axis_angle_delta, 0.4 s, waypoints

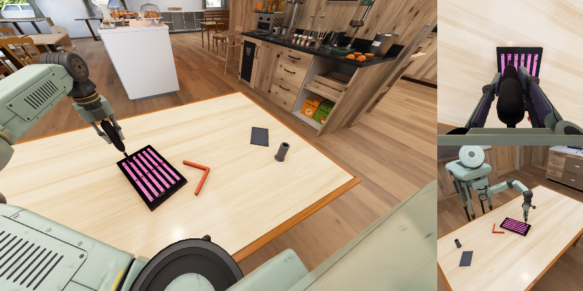R 784 142 179, 0 0 -100, 36 -93 0, 31. Base. Head -26 45. Camera 229 -36 551, 63 -31 -71, -44 -90 0

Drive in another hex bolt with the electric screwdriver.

rotation: 1.00 -0.08 0.04 0.1; gripper: 0.1
